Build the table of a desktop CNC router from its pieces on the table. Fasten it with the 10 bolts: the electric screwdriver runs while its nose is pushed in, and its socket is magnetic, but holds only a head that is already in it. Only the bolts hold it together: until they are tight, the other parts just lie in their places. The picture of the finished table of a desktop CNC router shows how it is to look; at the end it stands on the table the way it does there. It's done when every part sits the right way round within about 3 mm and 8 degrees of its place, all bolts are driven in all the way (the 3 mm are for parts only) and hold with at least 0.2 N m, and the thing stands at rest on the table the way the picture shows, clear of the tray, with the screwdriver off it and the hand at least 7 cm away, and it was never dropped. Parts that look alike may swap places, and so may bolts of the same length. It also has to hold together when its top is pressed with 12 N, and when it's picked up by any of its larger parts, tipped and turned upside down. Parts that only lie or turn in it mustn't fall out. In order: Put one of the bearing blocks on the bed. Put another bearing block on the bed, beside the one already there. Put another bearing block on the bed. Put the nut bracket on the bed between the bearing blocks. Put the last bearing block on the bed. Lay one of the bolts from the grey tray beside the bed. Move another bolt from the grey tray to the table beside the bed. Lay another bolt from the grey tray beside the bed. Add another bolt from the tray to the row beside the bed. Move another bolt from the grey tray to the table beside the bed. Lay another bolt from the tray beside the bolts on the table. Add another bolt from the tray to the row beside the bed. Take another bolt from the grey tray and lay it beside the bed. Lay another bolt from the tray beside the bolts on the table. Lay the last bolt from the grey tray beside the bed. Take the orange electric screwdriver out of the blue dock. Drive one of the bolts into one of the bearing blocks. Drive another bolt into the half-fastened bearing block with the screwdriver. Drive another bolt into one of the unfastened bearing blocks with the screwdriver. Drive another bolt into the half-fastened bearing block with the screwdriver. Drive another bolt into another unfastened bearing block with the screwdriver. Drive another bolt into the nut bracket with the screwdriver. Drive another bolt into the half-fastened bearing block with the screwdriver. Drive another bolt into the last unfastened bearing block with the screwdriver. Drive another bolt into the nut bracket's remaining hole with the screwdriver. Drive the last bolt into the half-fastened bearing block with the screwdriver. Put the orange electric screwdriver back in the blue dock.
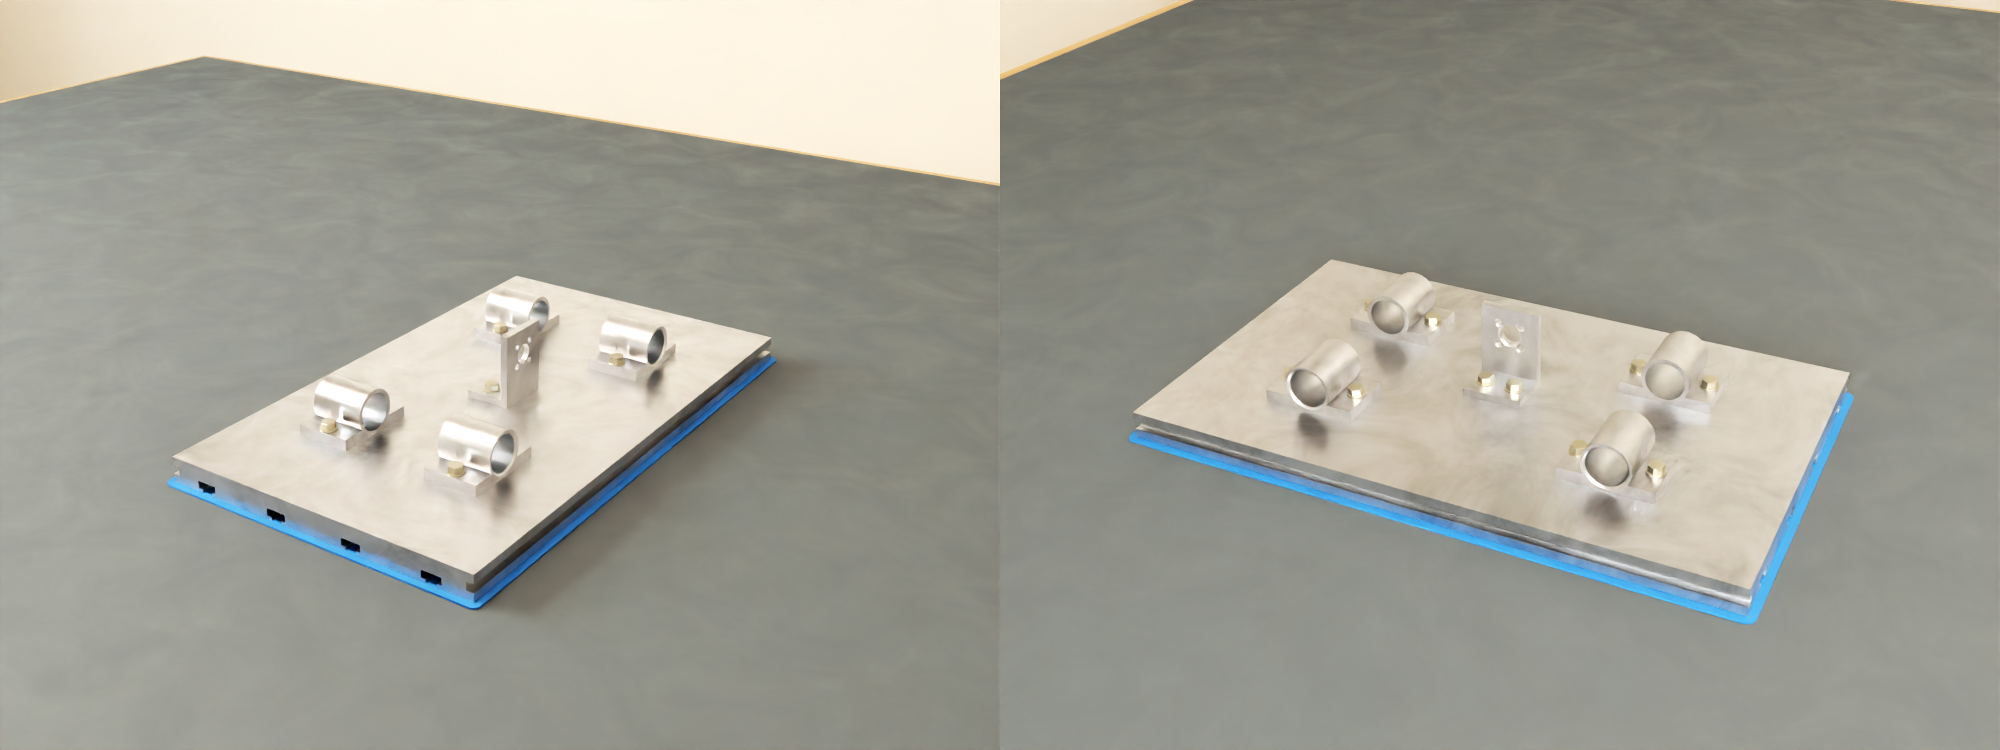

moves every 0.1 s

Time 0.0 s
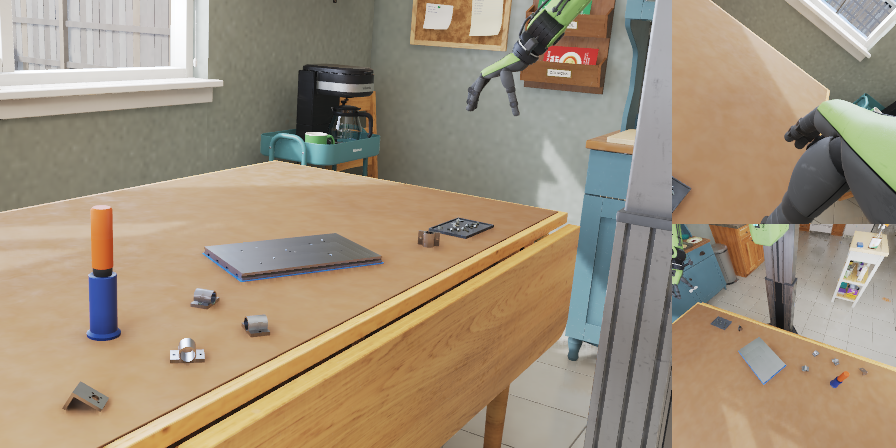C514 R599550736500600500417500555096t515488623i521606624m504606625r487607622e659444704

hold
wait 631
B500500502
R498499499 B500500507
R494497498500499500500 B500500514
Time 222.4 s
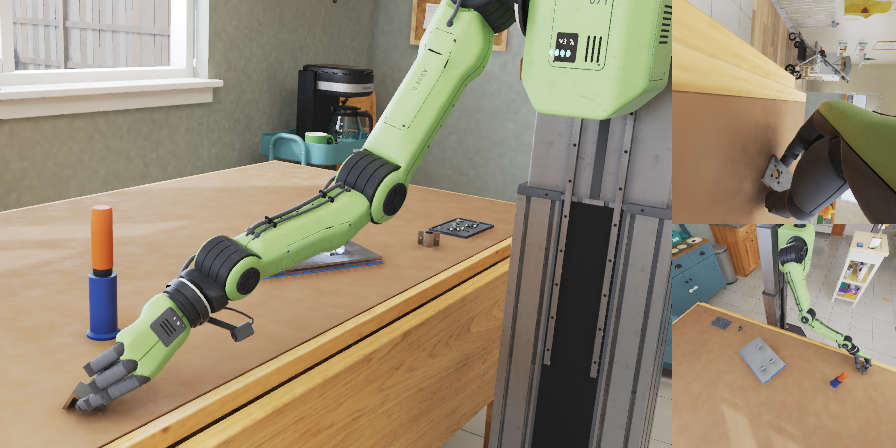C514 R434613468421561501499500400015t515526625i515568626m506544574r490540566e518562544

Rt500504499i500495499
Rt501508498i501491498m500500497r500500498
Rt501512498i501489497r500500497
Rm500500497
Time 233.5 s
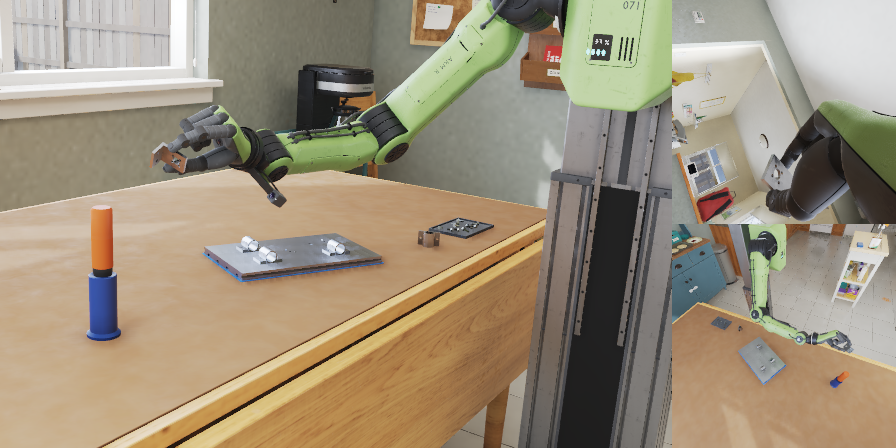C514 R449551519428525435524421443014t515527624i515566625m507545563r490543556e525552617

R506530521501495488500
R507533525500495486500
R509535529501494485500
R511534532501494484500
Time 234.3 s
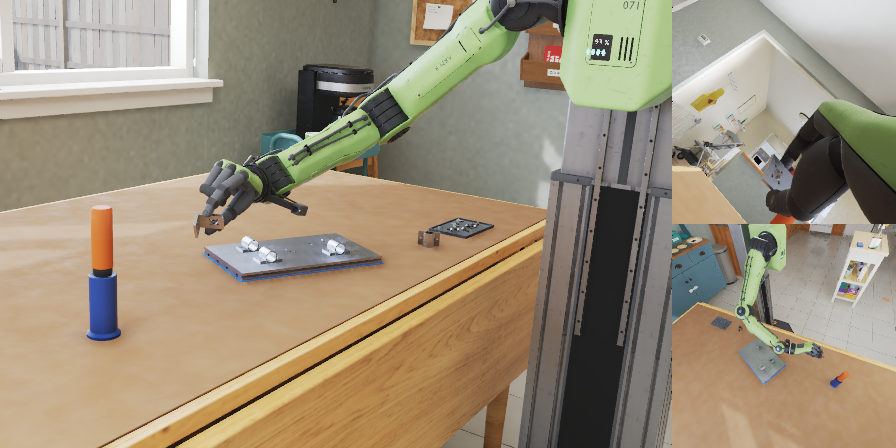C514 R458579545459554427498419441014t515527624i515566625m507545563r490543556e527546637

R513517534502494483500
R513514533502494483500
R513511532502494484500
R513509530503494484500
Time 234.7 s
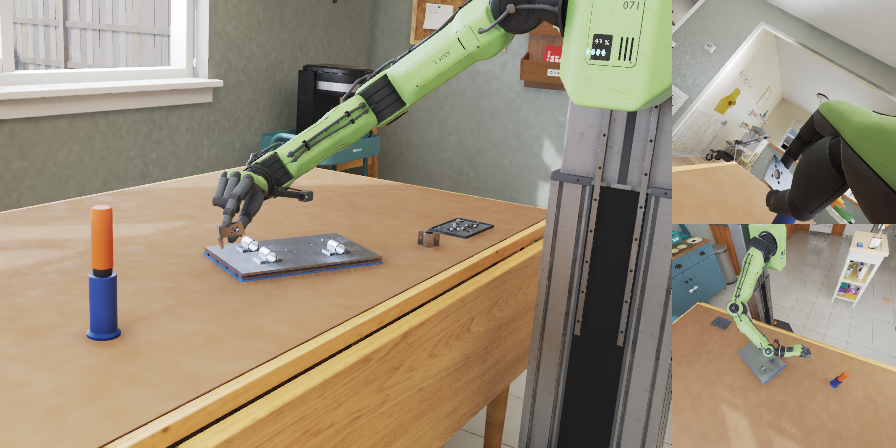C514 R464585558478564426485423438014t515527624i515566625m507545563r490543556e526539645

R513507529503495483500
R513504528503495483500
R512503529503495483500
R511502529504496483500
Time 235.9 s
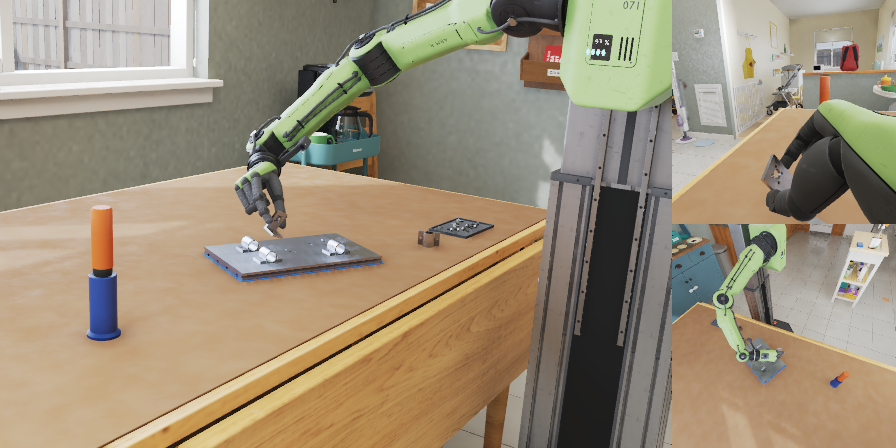C514 R478590598540569440444466424014t515527624i515566625m507545563r490543556e523520657

R507508534505506484500
R507510535505507485500
R507512534505509487500
R506513533505510489500
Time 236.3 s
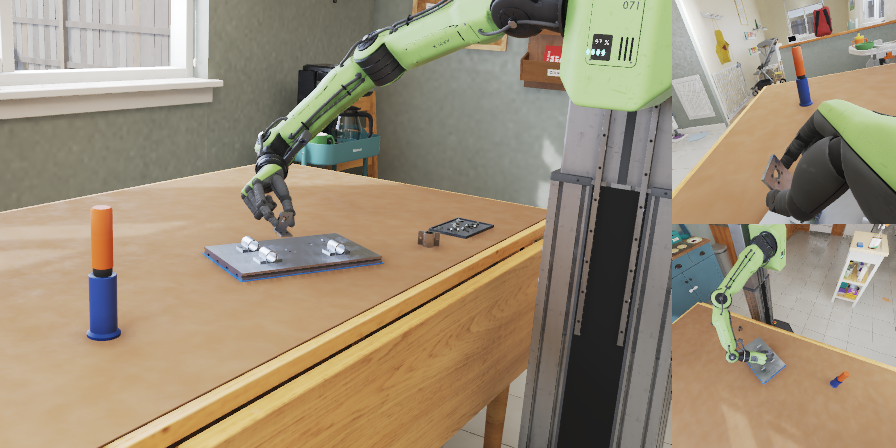C514 R481595613547565440430485430014t515527624i515566625m507545563r490543556e525520659

R507514532504510491500
R507514529503509493500
R508514527503509494500
R507512523503508495500
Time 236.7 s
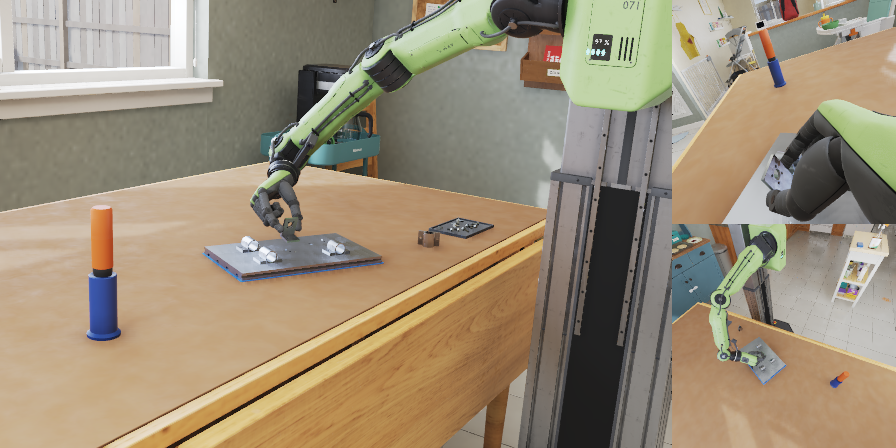C514 R483601625545563437420497440014t515527624i515566625m507545563r490543556e529523661

R507511519503507496500
R505508514502505497500
R503504507
hold
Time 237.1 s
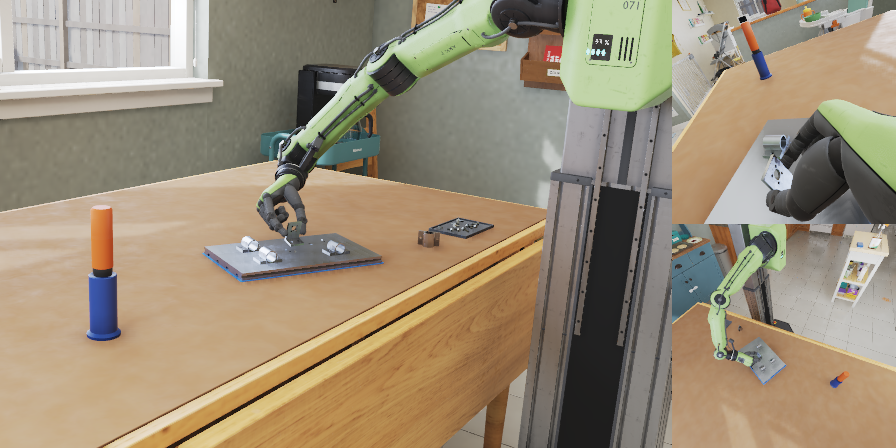C514 R485604630543563436417501445014t515527624i515566625m507545563r490543556e532525662

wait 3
R500500500
hold
hold
Rt502511497
hold
hold
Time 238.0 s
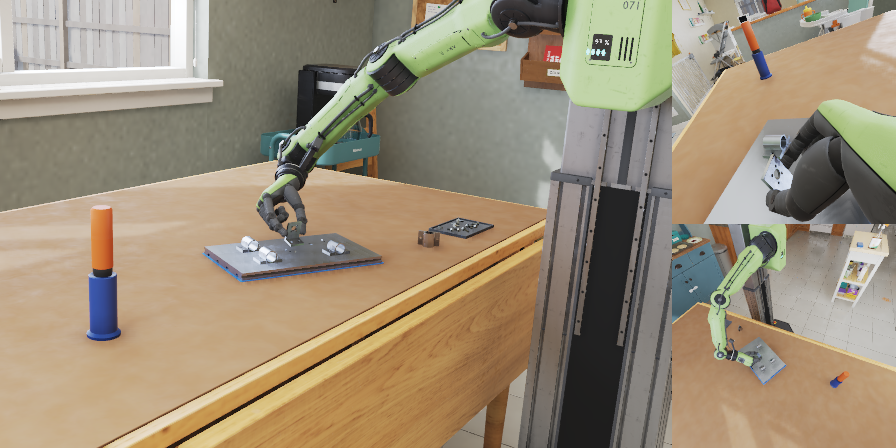C514 R485604630543563436417501445014t515527624i515566625m507545563r490543556e532525662

Rt501511498
hold
hold
hold
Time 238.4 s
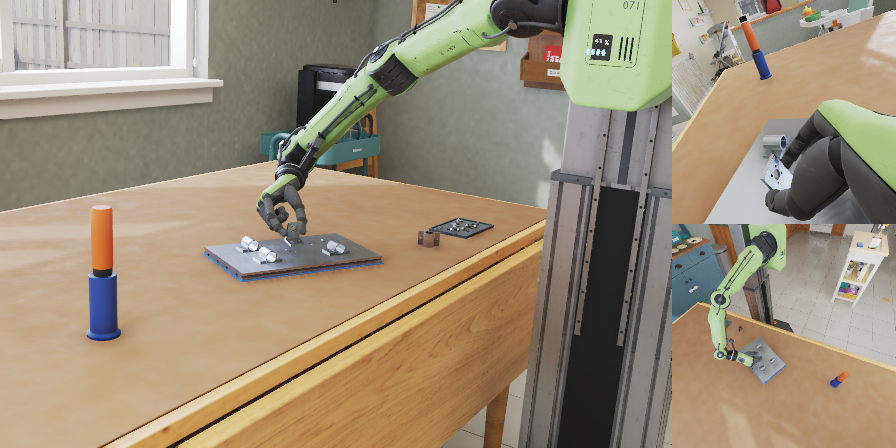C514 R485604630543563436417501445014t515527624i515566625m507545563r490543556e532525662

hold
hold
hold
Rt500511497
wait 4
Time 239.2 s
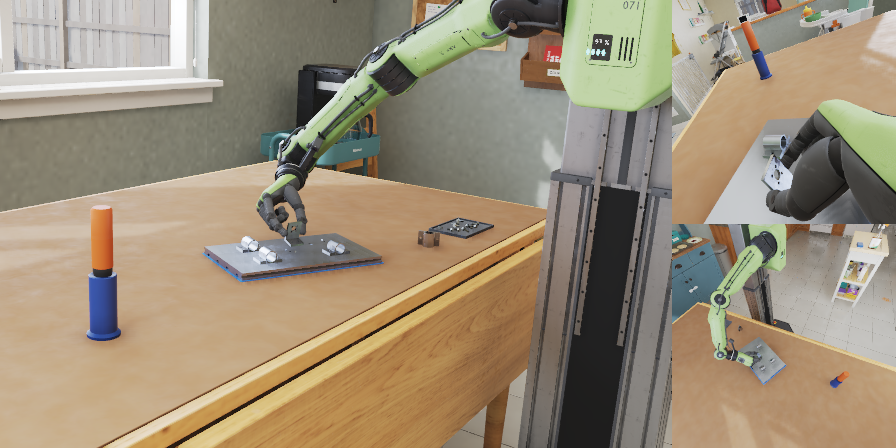C514 R485604630543563436417501445014t514527624i515566625m507545563r490543556e532525662

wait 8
Rt502511497
hold
hold
Rt501511498
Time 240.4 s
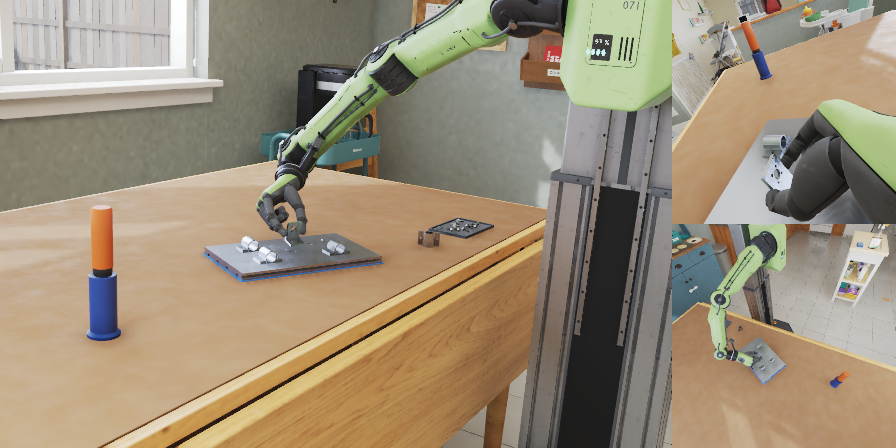C514 R485604630543563436417501445014t515527624i515566625m507545563r490543556e532525662

hold
hold
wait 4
Rt500511497
hold
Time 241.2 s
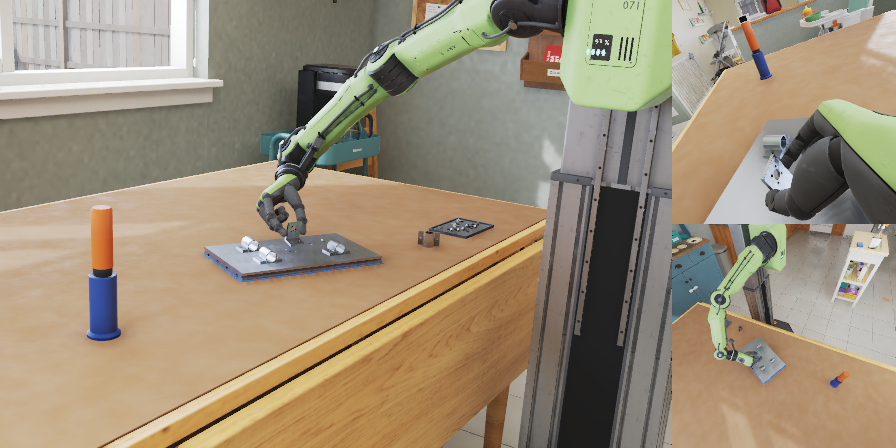C514 R485604630543563436417501445014t515527624i515566625m507545563r490543556e532525662

hold
hold
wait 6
Rt502511497
hold
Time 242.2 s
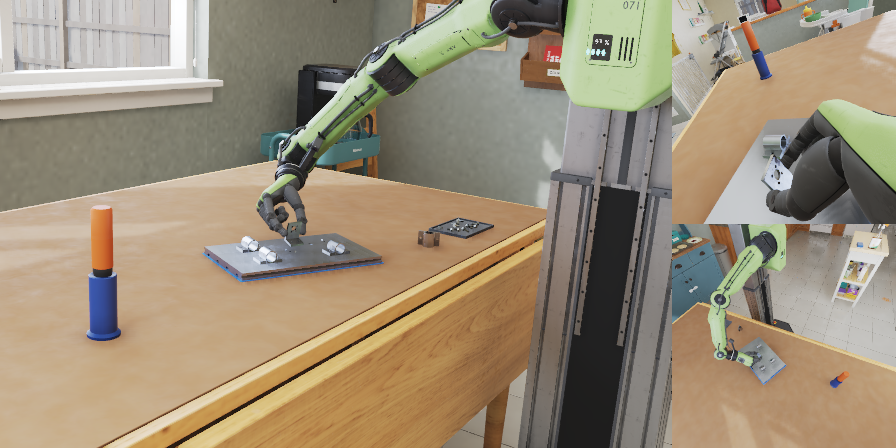C514 R485604630543563436417501445014t514527624i515566625m507545563r490543556e532525662

hold
Rt501511498
hold
hold
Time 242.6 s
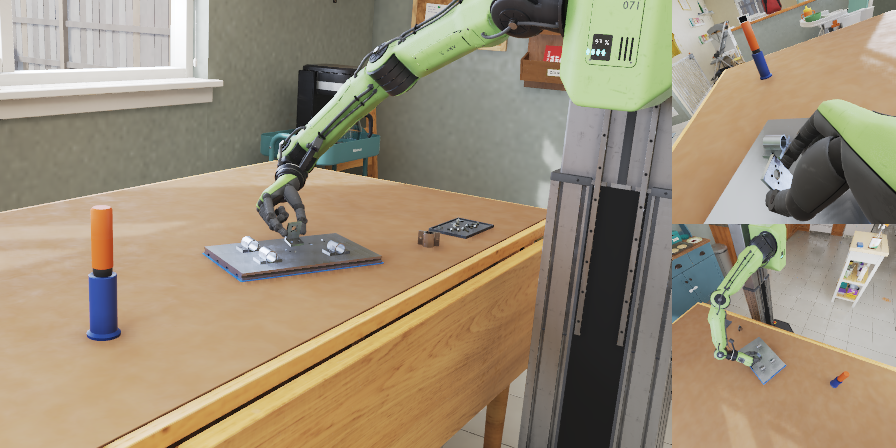C514 R485604630543563436417501445014t515527624i515566625m507545563r490543556e532525662

hold
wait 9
Rt500511497
hold
hold
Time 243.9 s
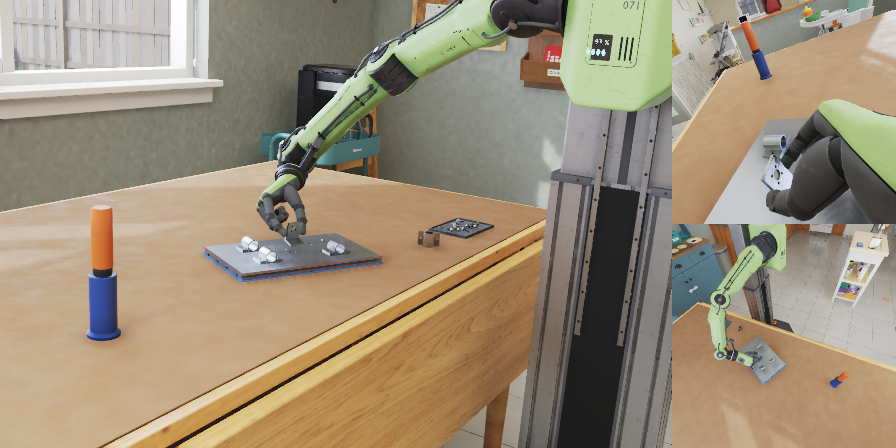C514 R485604630543563436417501445014t514527624i515566625m507545563r490543556e532525662

hold
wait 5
Rt502511497
hold
hold
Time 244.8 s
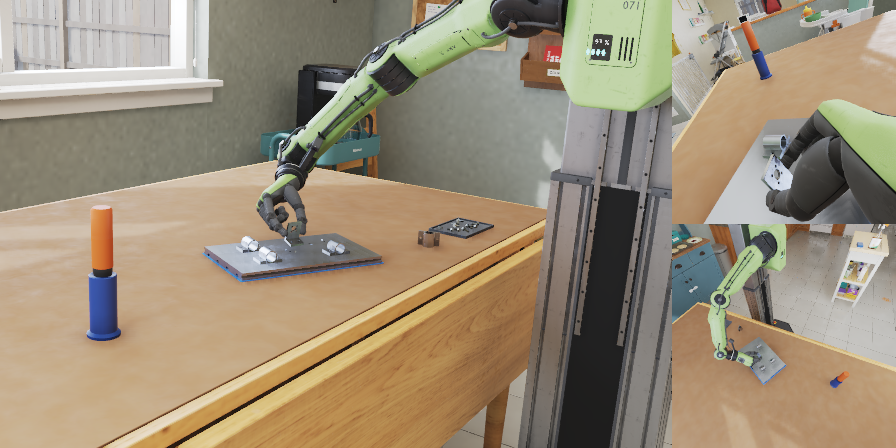C514 R485604630543563436417501445014t515527624i515566625m507545563r490543556e532525662

hold
Rt501511498
hold
hold
hold
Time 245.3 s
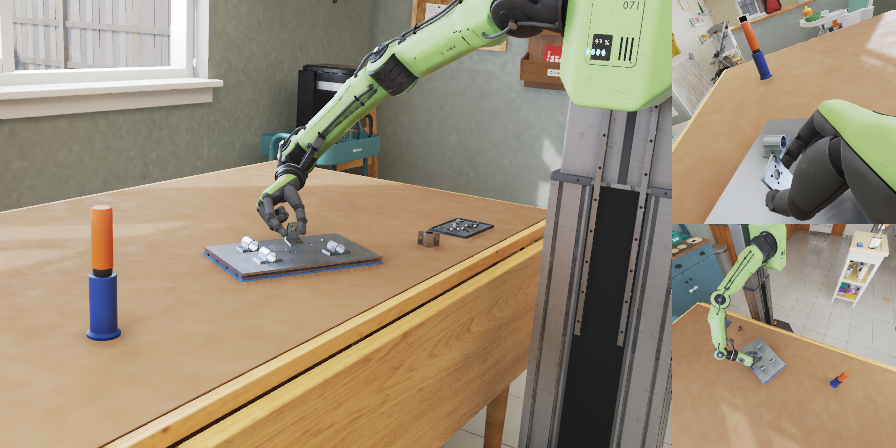C514 R485604630543563436417501445014t515527624i515566625m507545563r490543556e532525662

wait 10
R500501500499502499500t500511497
R500503499498504499500
R500505499498504499500
R500505499499503500500
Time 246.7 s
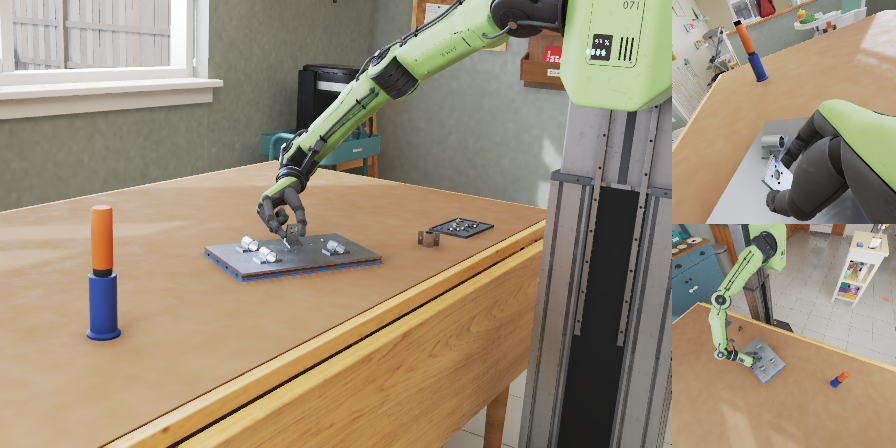C514 R485605630541561433415501448014t514527624i515566625m507545563r490543556e533527662

R500504499
R500503499501501501500
R500502500t502511497
R500502500
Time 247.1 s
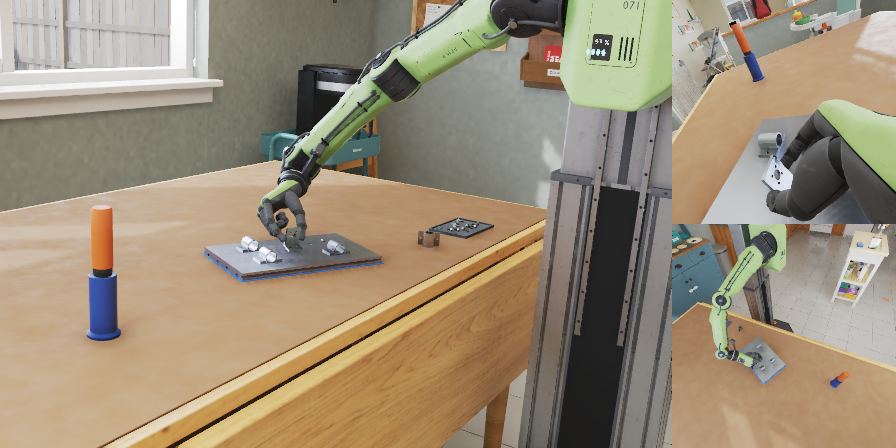C514 R485606629540562432414500450014t514527624i515566625m507545563r490543556e534528662

R500502500501500501500
R500502500502500501500
Rt501511498
R499501501501500501500
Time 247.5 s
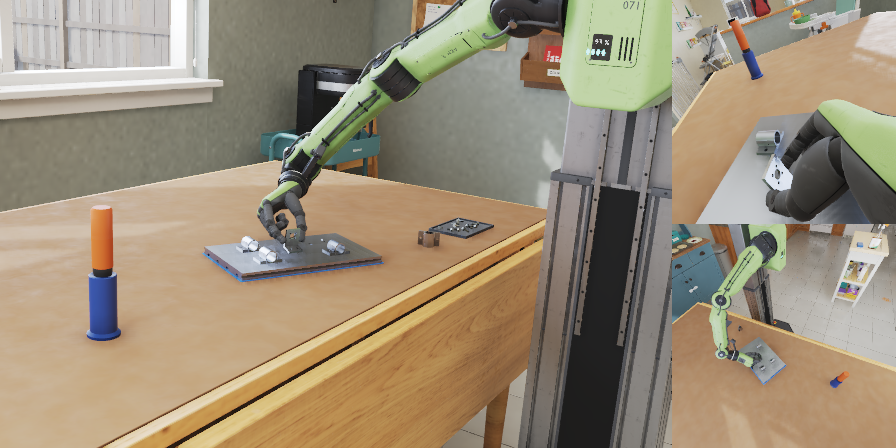C514 R484607629539563433414500450014t515527624i515566625m507545563r490543556e534527662

R499501502501500501500
R499501502502500501500
R500501502
R500501501
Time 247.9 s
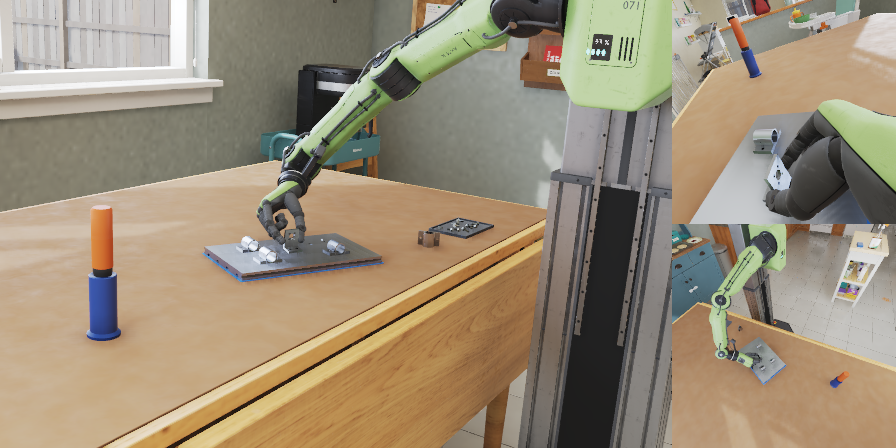C514 R484608630538565435414500450014t515526624i515566625m507545563r490543556e534527662

R500501501501500501500
R499502501502500501500
hold
hold
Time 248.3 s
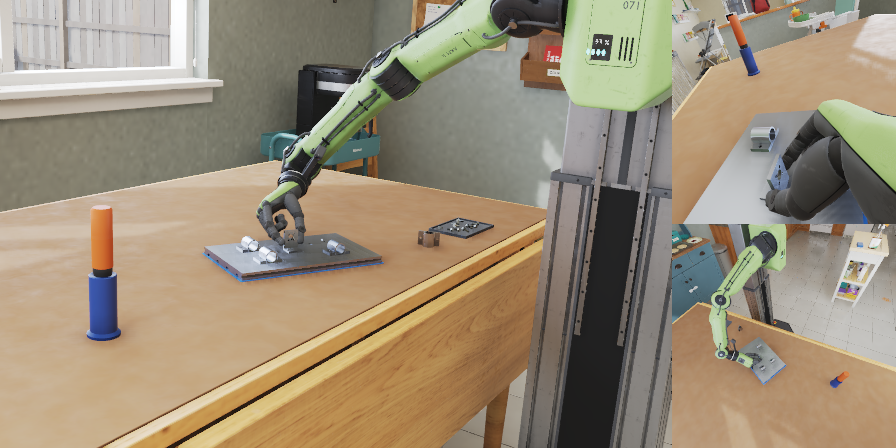C514 R484608631537567436414500450014t515526624i515566625m507545563r490543556e534527663

hold
hold
hold
hold
hold
hold
Rt500512497
hold
hold
hold
hold
hold
hold
hold
hold
hold
hold
hold
hold
hold
hold
hold
hold
Rt501512497
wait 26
Rt500510498i501491498
Rt500504499i500496499
Rt500499500i500501500
Rt500498500i500502500
Rt500497500i500503500
Rt500496500i500504500
Rt500493500i500507500m500499504r500499504
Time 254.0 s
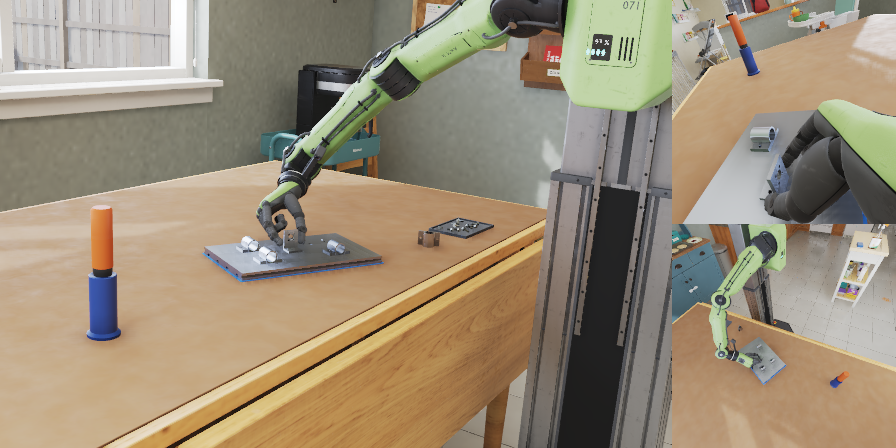C514 R484609631537567436414500450021t515522624i515571625m507545563r490543556e534527663

Rm500499506r500497506
Ri500504500m500500506r500498508
Rm500500506
Rm500500506r500500504
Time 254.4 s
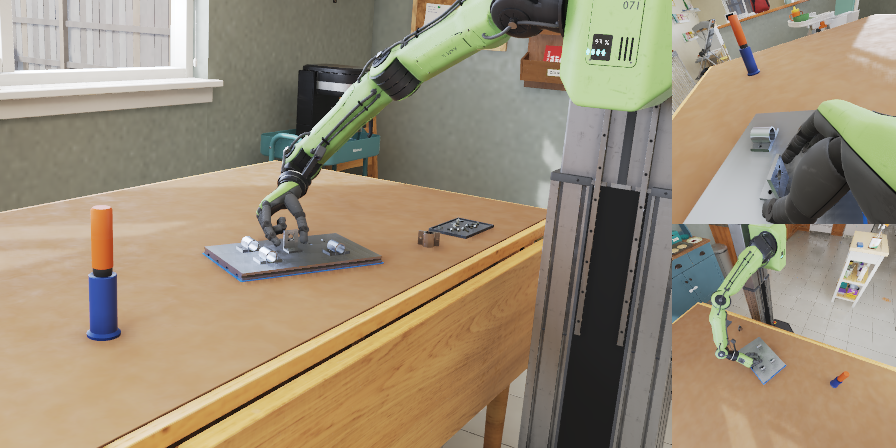C514 R484608631537567436414500450027t515517624i515576625m507544570r490540563e534527663

R499497501
R498492503499499499500r500500502
R497487505499498499500
R496485507499497499500
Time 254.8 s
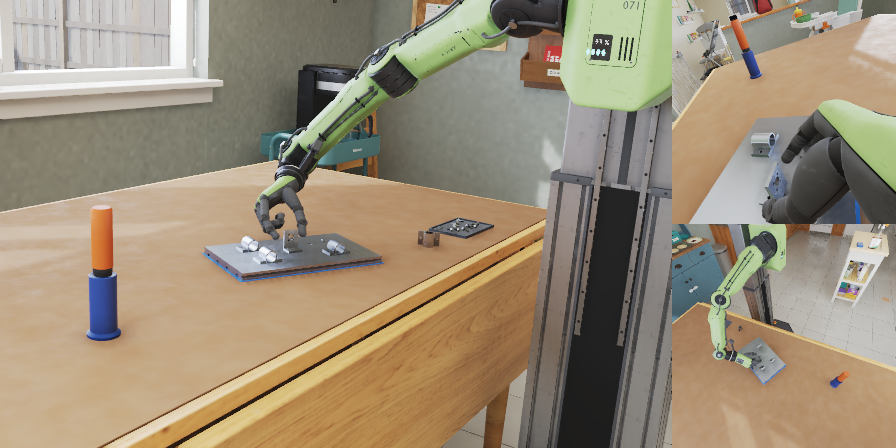C514 R483605632540566436415501448028t515517624i515576625m507544574r490540566e532526662

R498489505499498499500
hold
hold
R500500499
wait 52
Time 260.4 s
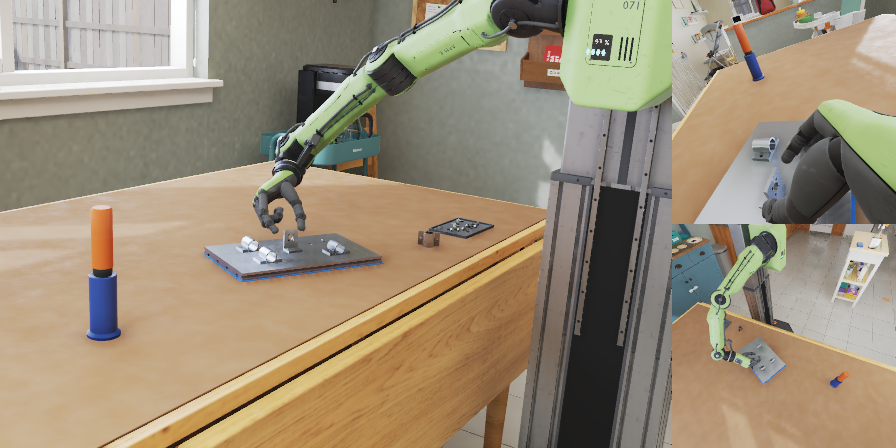C514 R482603633541565436415501447028t515517624i515576625m507544574r490540566e531525662

R497494499500499500500
R491487498500497501500
R486480496500494503500
R482475493500492504500
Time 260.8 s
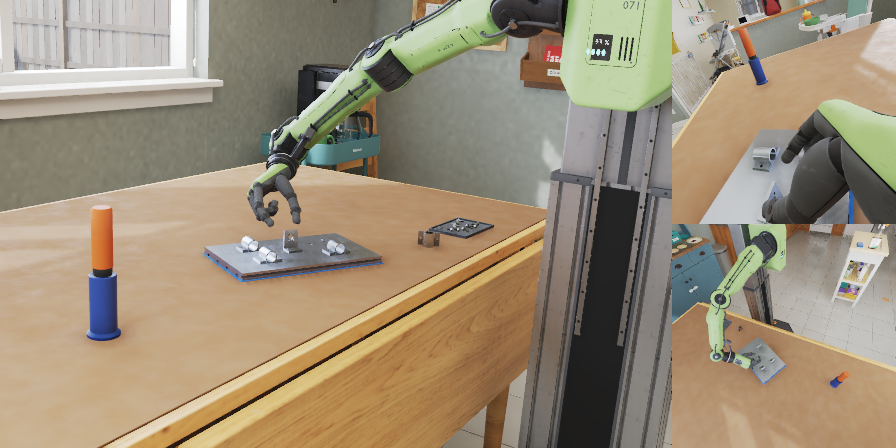C514 R480599633542565437417500444028t515517624i515576625m507544574r490540566e528522661

R479471489500491505500
R477468484500490507500
R476466478499488509500
R476464473499487510500
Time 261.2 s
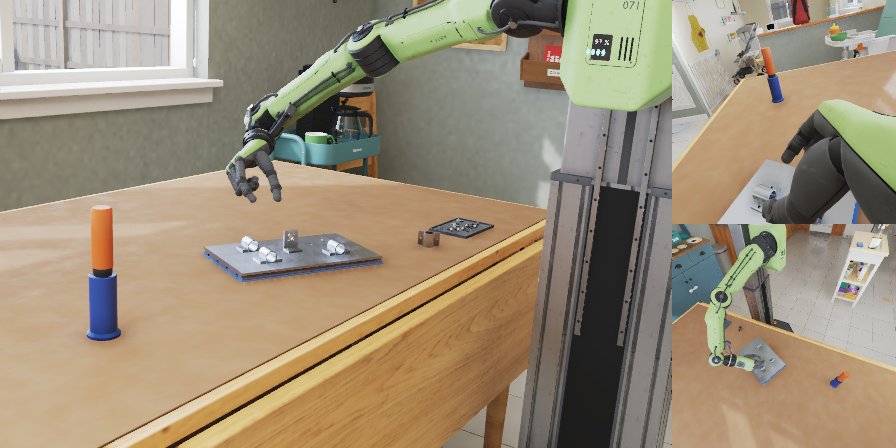C514 R469585626545570444428491431028t515517624i515576625m507544574r490540566e521515657

R477464470499487511500
R478464468499487511500
R481466467500487511500
R483467467501488511500
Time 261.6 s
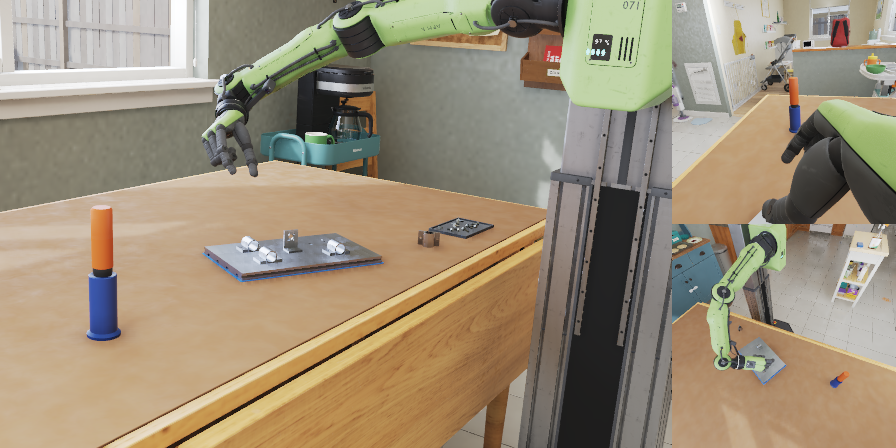C514 R460570612543576452446480418028t515517624i515576625m507544574r490540566e513505651

R485470469501489510500
R487472472502491509500
R490476475502492507500
R493479477502492507500
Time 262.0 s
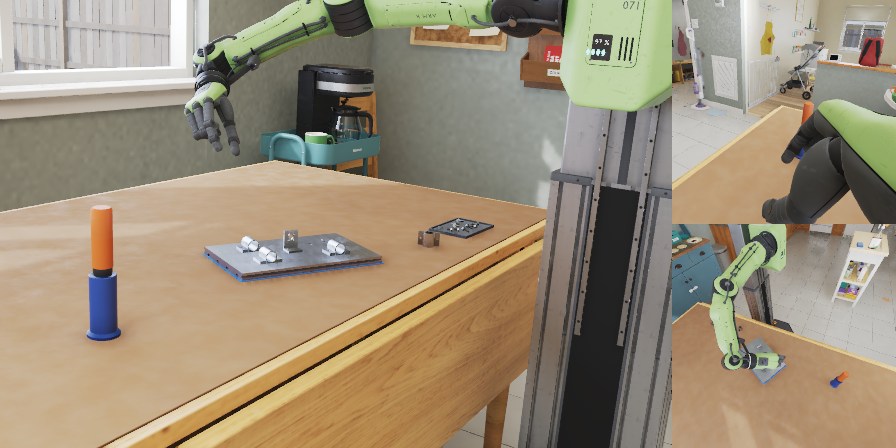C514 R455558600539583460462476411028t515517624i515576625m507544574r490540566e507496645

R495483480503493506500
R495485483503494505500
R497490489
hold
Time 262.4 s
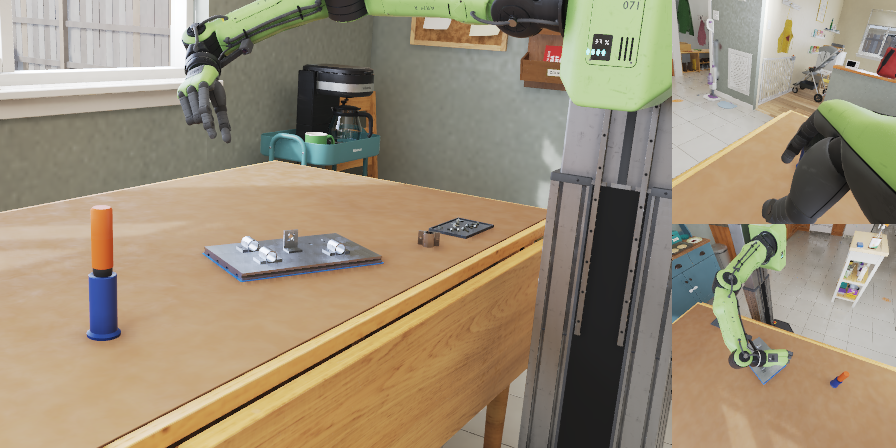C514 R453552593537587467471476407028t515517624i515576625m507544574r490540566e505490641

R500499500500500500500
hold
hold
hold
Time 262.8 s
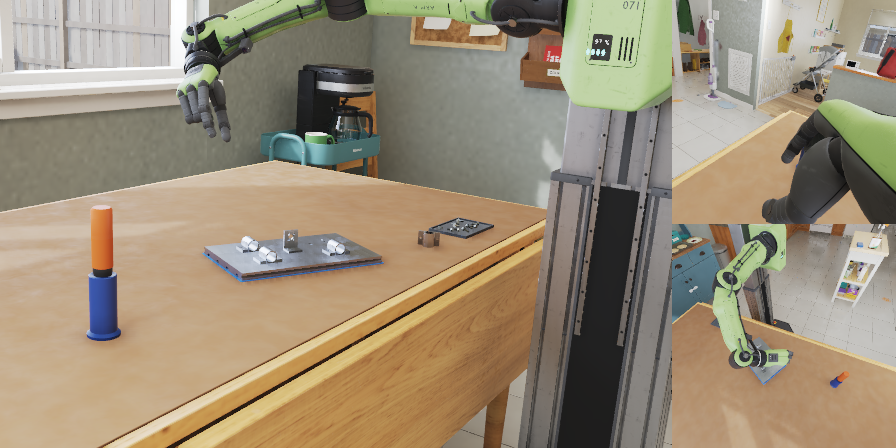C514 R453552593537587467471476407028t515517624i515576625m507544574r490540566e505489640

B503500500
B510500500
B520500500
B530500500
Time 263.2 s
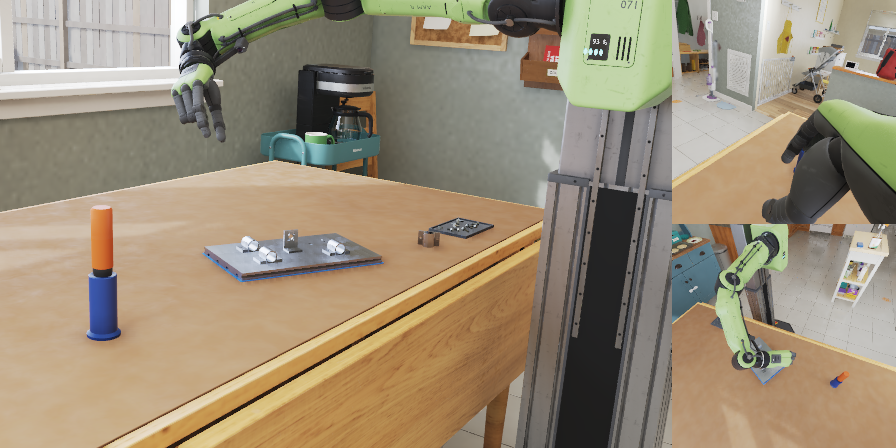C514 R450552589536587466471476407028t515517624i515576625m507544574r490540566e503489637

B539500500
B546500499
B552500499
R500500500 B558500499
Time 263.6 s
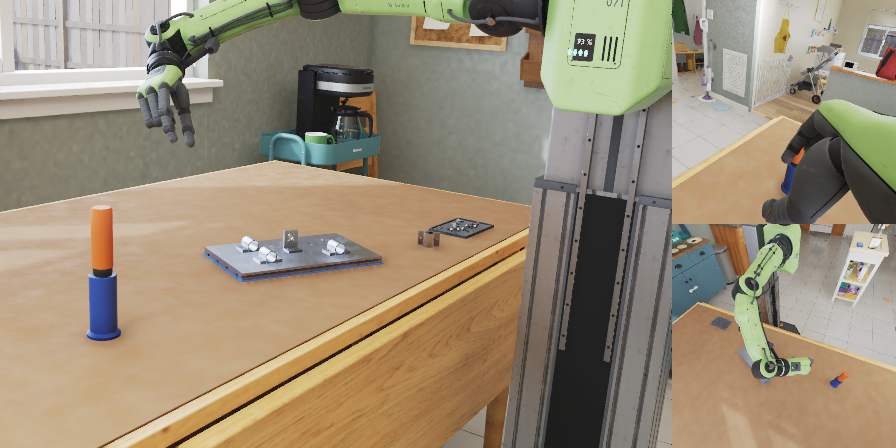C514 R439552572536587466471476407028t515517624i515576625m507544574r490540566e492489621

B564500499
B568500499
B570500499
B570500499
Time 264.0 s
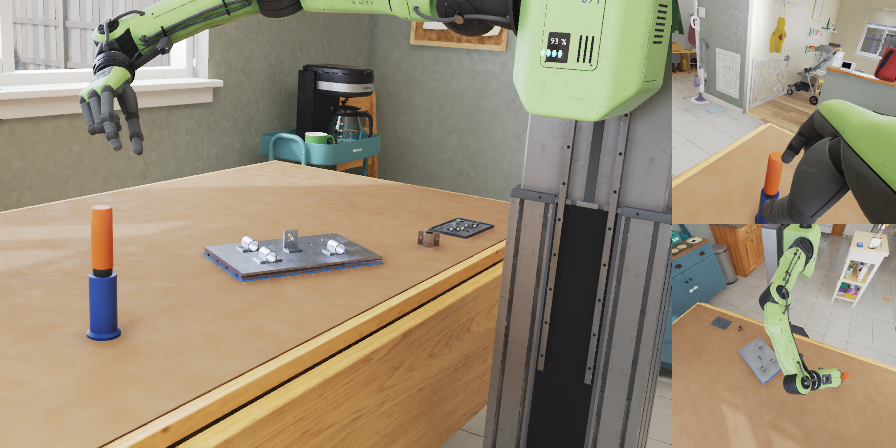C514 R422552547536587466471476407028t515517624i515576625m507544574r490540566e476490598

B568500499
B567500500
R501500499 B564500500
B559500499
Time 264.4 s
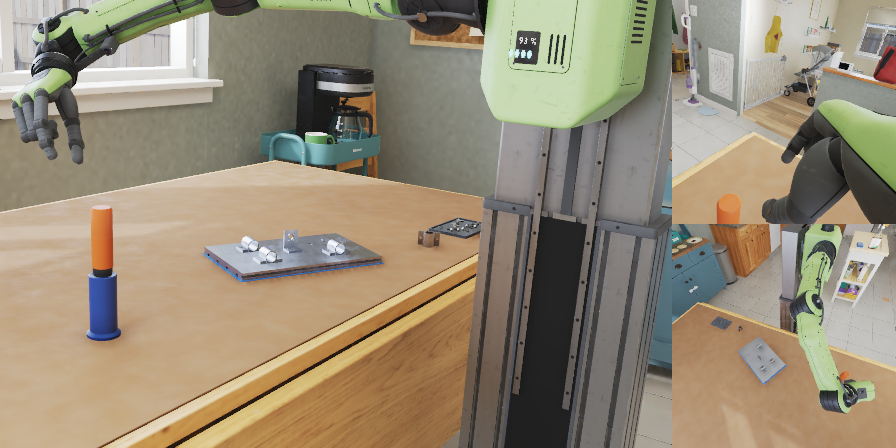C514 R407552524536587466471477407028t515517624i515576625m507544574r490540566e461489574

R500500501 B553500499
B546500499
R502499501 B539500500
B530500500
